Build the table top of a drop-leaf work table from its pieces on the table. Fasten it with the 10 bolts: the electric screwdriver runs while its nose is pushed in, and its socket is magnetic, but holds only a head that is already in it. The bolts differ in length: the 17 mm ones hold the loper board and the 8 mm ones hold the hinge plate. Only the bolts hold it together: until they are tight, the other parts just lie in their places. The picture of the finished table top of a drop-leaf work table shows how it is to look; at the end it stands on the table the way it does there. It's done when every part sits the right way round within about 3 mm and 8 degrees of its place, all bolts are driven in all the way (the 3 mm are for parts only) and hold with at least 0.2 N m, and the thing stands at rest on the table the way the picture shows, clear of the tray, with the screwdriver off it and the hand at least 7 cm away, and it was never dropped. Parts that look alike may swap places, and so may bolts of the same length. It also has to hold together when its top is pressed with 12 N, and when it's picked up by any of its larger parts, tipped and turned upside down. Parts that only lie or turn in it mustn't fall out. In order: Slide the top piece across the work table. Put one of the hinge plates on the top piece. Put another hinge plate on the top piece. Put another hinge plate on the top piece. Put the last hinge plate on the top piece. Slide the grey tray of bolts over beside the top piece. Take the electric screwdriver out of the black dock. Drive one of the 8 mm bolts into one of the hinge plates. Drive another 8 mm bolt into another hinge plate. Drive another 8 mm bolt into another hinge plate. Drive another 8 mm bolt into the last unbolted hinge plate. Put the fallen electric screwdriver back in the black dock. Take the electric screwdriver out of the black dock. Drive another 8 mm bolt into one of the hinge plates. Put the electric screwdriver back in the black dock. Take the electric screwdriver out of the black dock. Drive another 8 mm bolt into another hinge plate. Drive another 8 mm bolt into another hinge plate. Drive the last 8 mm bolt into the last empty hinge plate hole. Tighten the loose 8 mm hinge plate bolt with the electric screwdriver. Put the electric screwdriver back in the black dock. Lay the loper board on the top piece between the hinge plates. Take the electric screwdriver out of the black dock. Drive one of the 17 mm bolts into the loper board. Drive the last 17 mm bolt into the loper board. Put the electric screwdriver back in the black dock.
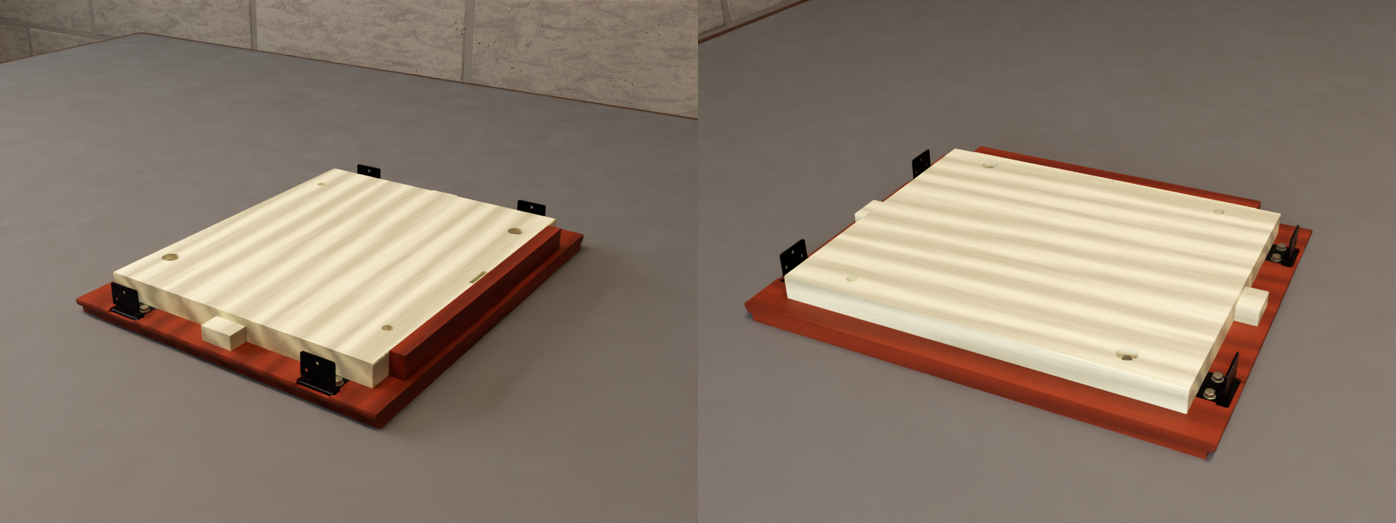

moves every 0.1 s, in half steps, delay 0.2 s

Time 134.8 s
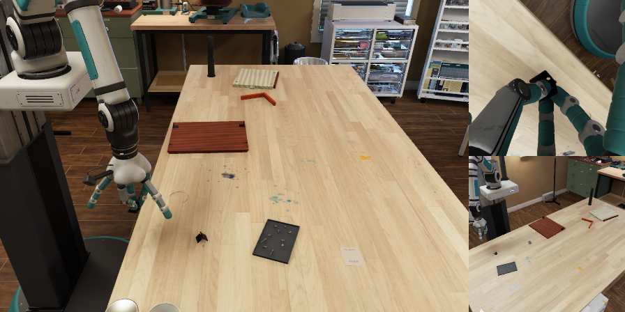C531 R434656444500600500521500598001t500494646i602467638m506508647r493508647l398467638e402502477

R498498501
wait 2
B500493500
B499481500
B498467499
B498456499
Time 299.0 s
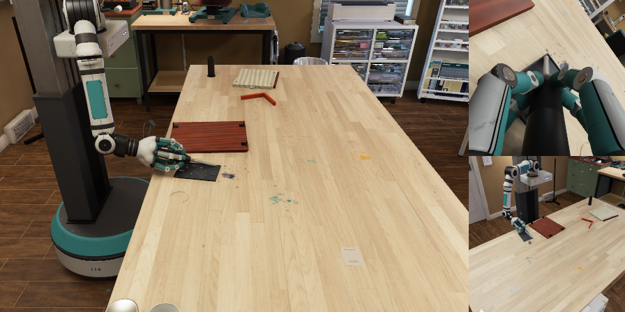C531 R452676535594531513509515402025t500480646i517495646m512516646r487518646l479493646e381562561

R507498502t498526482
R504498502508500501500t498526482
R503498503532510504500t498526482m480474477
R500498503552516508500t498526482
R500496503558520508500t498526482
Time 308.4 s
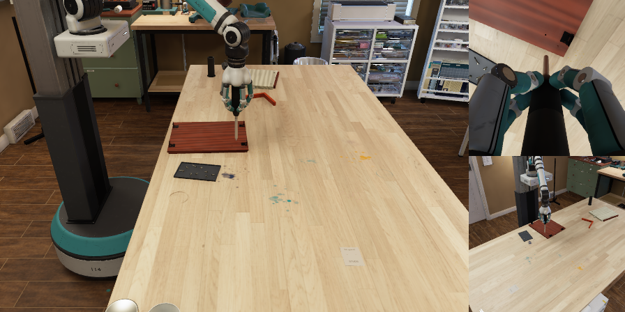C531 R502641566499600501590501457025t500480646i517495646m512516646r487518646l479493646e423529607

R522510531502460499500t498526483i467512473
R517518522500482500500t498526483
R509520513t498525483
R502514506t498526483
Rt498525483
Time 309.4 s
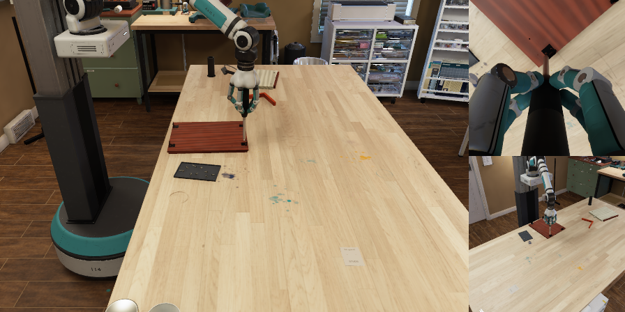C531 R509647574498600502600502492025t500480646i517495646m512516646r487518646l479493646e428535610

Rt498525484
Rt498525484
R498496501500498500500t498525484
Rt498525484
Rt498525484
R497496500t498525484
Rt498525484
Rt498525484
Rt498525484
Rt498525484
Rt498525484
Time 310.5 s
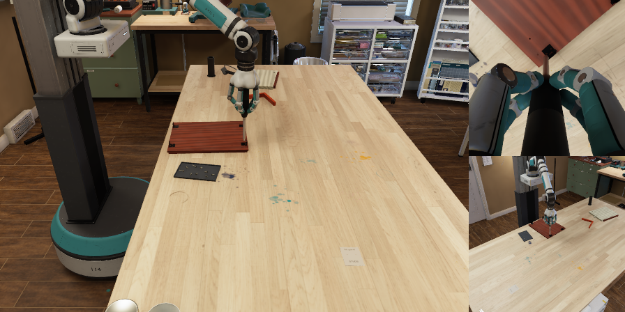C531 R509647574498600502600502493025t500480646i517495646m512516646r487518646l479493646e428535610

Rt498525484l534515473
Rt498525484
R498500501t498525484
R498504501t498525484
R498506501t498525484i467511474
R497506500t498525484
R497506500t498525484
R498506501t498525484
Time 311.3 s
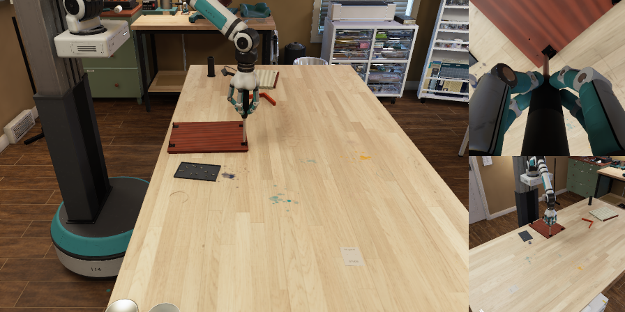C531 R509648574498600502600502493025t500480646i517495646m512516646r487518646l479493646e428536610

R498504501t498525484
R498504501t498525484
R497502500t498525484
R497502500t498525484
R498500501t498525484
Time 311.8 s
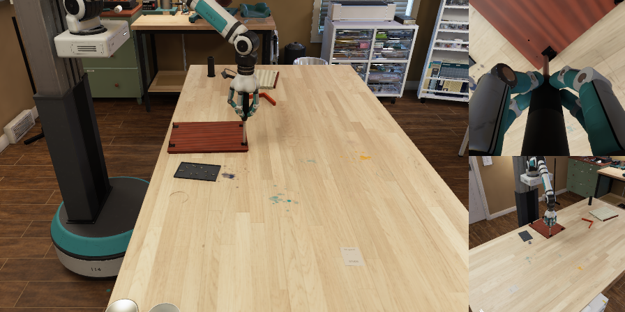C531 R509651574498600502600502493025t500480646i517495646m512516646r487518646l479493646e429538610

R498500501t498525484
R498500501t498525484m480473476
R497500500t498525484
R497500500t498525484
Rt498525484
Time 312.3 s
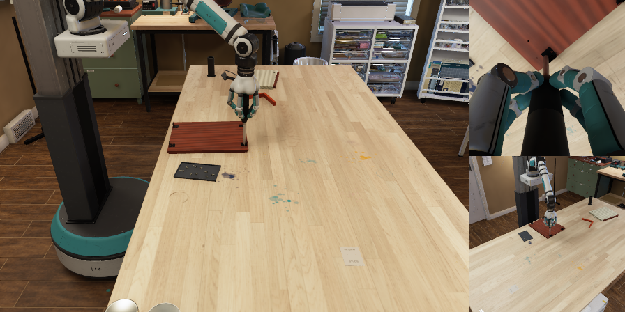C531 R509652574498600502600502493025t500480646i517495646m512516646r487518646l479493646e429539610

R498500501t498525484
R498502501t498525484
R498504501t498525484
R498496501t498525484
Rt498525484m479474476
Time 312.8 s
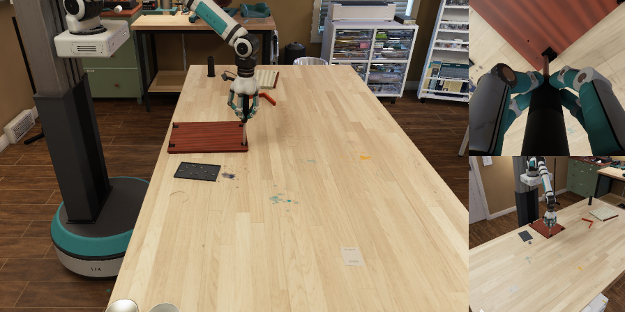C531 R509653574498600502600502493025t500480646i517494646m512516646r487518646l479493646e429539610

Rt498525484
Rt498525484
Rt498525484
Rt498525484r520465468
Rt498525484
Rt498525484
R497498500t498525484
R497500500t498525484
R496506501t499519489i474509482m484479483r517472478l527512481
R497508503t500507497i490503495m494492495r506489494l510504495
R498508501t500499500i500500501m500500501r500500501l500500501
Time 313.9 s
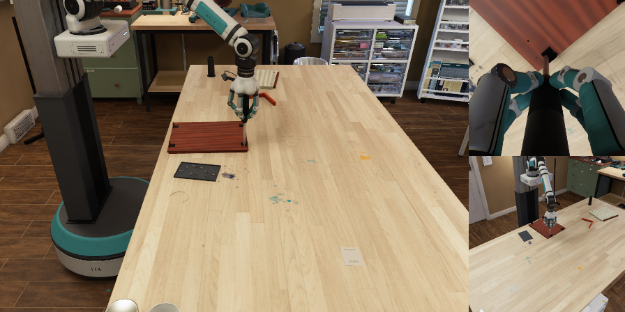C531 R509653574498600502600502493025t500480646i517495646m512516646r487518646l479493646e429539610

R497508500i501500500m500501500r499500500l499500500
R496508501t500500499r500500499
Rt500504498i493502496m496494497r505493496l507503497
Rt500515493i478507487m487482488r514480488l522508488
R496508501t500524486i467511476m480472477r521471477l533511477
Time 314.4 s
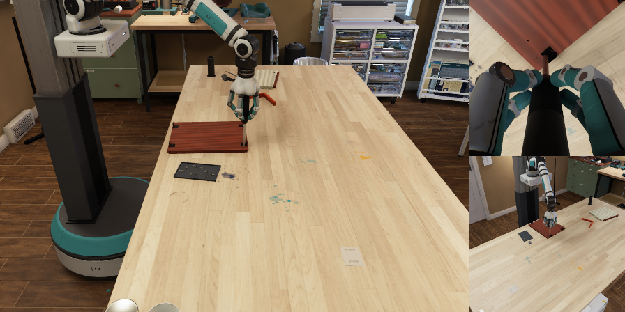C531 R509653574498600502600502493030t500478646i519494647m513518647r486520647l477492647e429540610

Rt500526483i464512472m478470472r523468472l536512473
hold
hold
hold
R496508501
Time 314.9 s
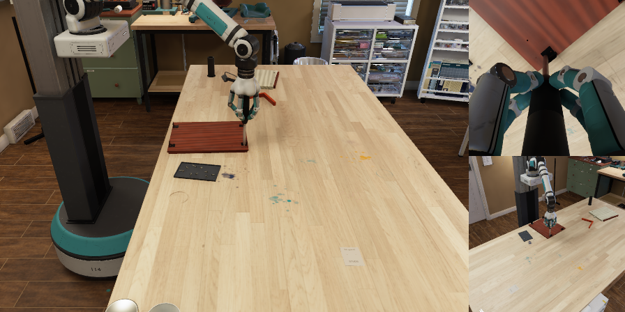C531 R509654574498600502600502493026t500480645i517494646m512516646r487519646l479492646e430540610

Rl535512473
R496508501
hold
R497508503r521468472
R495508504
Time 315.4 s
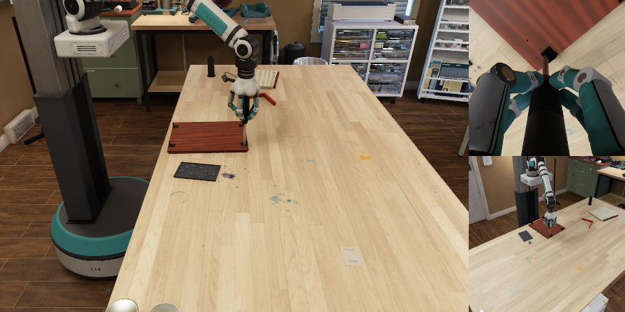C531 R509654574498600502600502493026t500480645i517494646m512516646r487519646l479492646e430540610

R494506502
R492506499l535513473
R493508498
R496508498
hold
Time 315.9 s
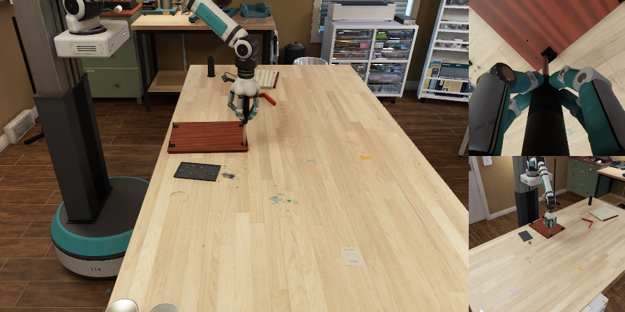C531 R509654574498600501600502493026t500480645i517494646m512516646r487519646l479493646e430540610

R496510501
hold
R496510501
hold
hold
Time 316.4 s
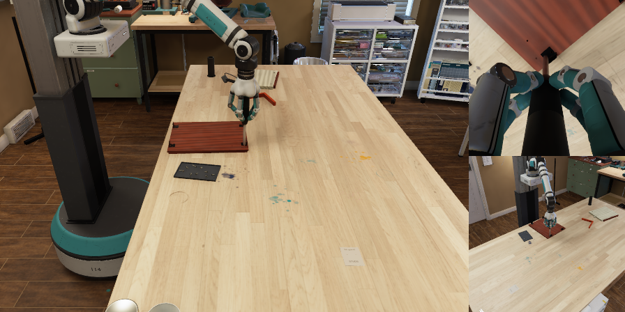C531 R509654574498600502600502493026t500480645i517494646m512516646r487519646l479493646e430541609

hold
Rm477471472
hold
hold
R496510501
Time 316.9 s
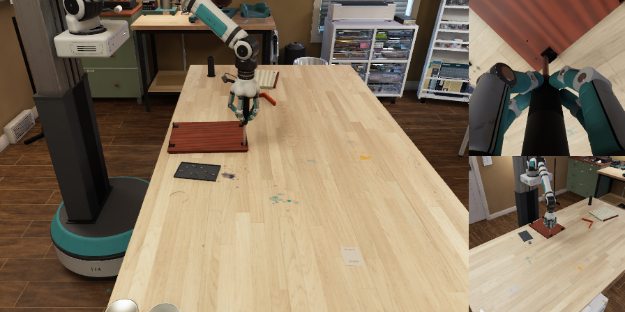C531 R509655574498600502600502493026t500480645i517494646m512516646r487519646l479493646e430541609

R496512501
hold
R496512501
Rr521467472
hold
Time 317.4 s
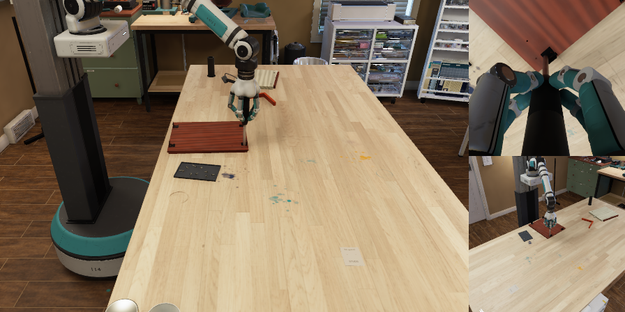C531 R509655574498600502600502493026t500480645i517494646m512516646r487519646l479493646e430541609

Rm474473473r517466473l536508474
R495512504i466515472m473474472r515465473l536507474
R494514502i466515472
Ri466515472
hold
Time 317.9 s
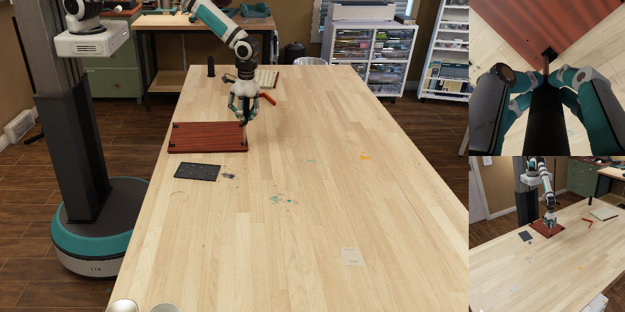C531 R509655574498600501600502493025t500480645i517493646m514515646r489519646l479494646e430541610

hold
hold
hold
hold
hold
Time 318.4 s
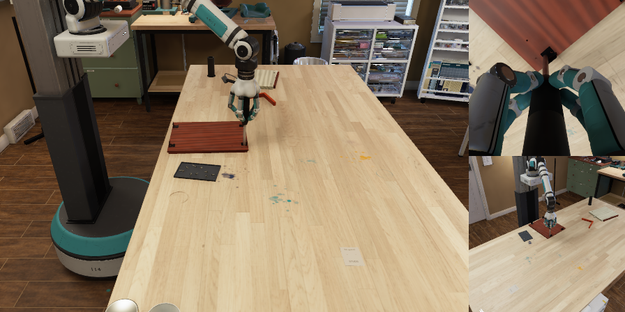C531 R509655574499600502600501493025t500480645i517494646m513515646r488519646l479493646e430541609

R494506502
R493496501
R491492489509500498500i466514472l536510473
R485498476520500493500
R481504466529502491500l536511473
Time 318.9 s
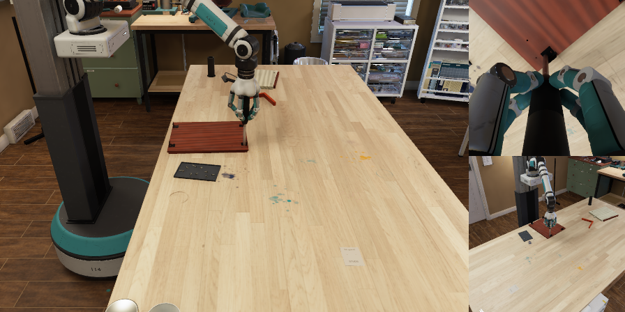C531 R509654574499600502600501493026t500480645i517494646m512516646r487518646l479492646e430540610

R479506460533502490500
R480508459533500490500
R481510463530500489500r519466472
R484510469526500490500l536512472
R486508478520500493500i466512472
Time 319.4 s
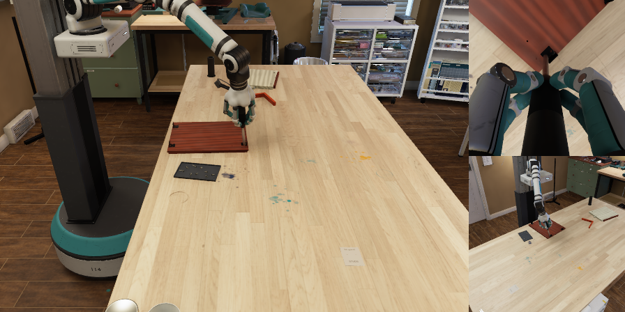C531 R506655565509595529599493492026t500480645i517495646m511516646r487518646l479492646e425546598

R491502487510500496500l535513472
R493494495r520467472
R494486500500498500500m478471473l535514473
R496480498i466511473l535515472
R497484497r521468472
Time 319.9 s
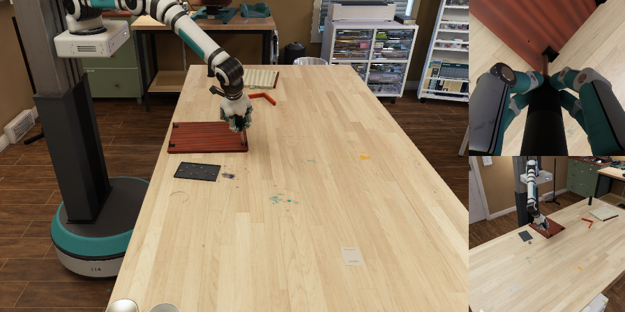C531 R504656560513590541599490490026t500480645i517496646m510517646r485518646l479491646e422555591

Rm479471473
R497496503l535516472
Ri466511473
Rr521468472
hold
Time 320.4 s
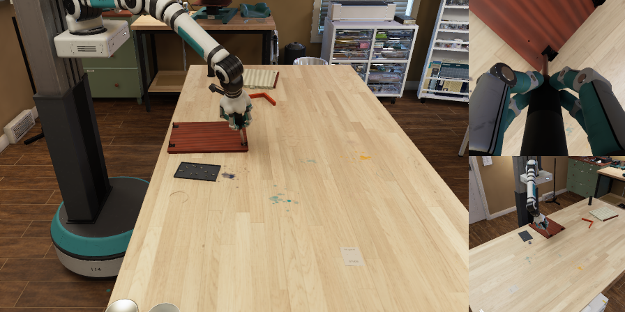C531 R503654560513590541599490491026t500480645i517495646m510516646r486518646l478491646e422554591

Rm479470473
Ri466510473r522468472l535516472
hold
hold
hold
hold
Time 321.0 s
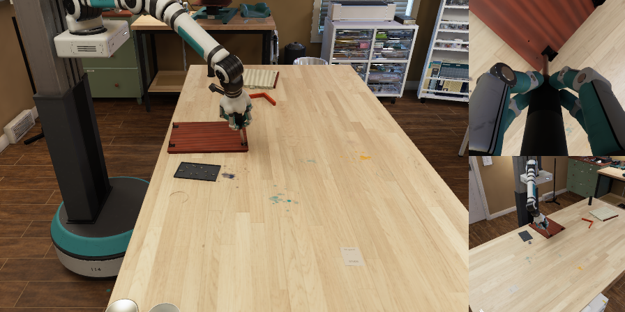C531 R503654560513590541599490491026t500480645i517495646m511516646r486518646l478492646e422554591

Rl535516472
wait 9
Rm479471473l535517471
hold
hold
Rt500525484
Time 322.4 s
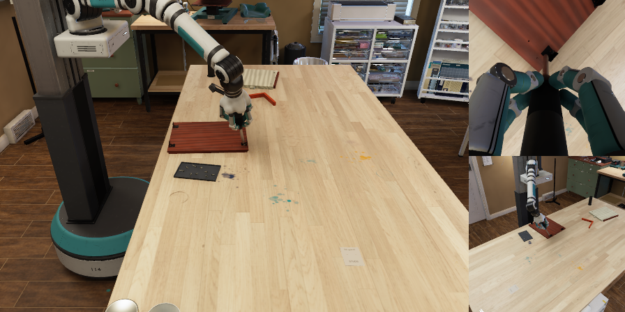C531 R503654560513590541599490491026t500480645i517495646m511516646r487518646l478493646e422554591

hold
hold
hold
Rr520467472
hold
hold
hold
hold
hold
Ri466511474
hold
hold
Rl536516471
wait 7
R497492500
R490478495
R481462487496494498500
R468452475488482495500
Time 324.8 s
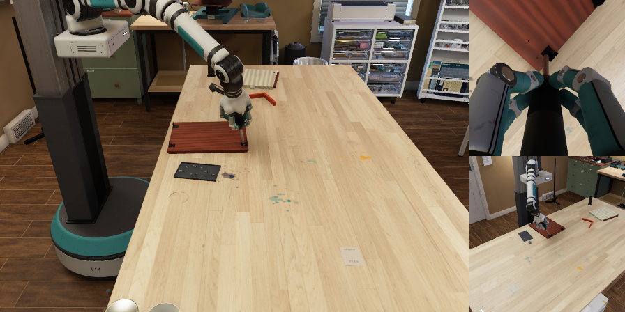C531 R503653560513590541599490491026t500480645i517494646m512516646r487518646l478493646e422554591

R455450467479470494500
R446460462473458494500
R442474463471448494500
R442484463470444497500
R443488465469444498500
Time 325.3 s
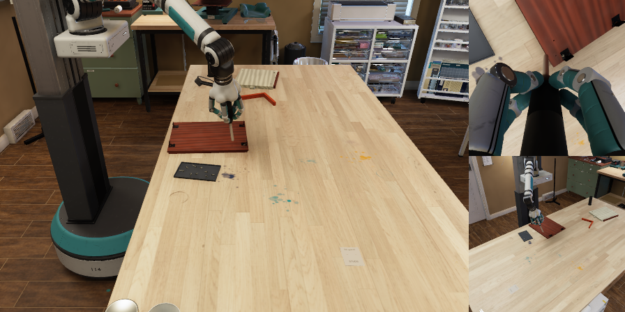C531 R492643551509595529597485519026t500480645i517494646m512516646r487518646l478493646e417539591

R444492464470442502500
R444498464473444505500
R447510464478456506500
R455522470483468504500
R472528480490482504500i467511474r520466471l536516470
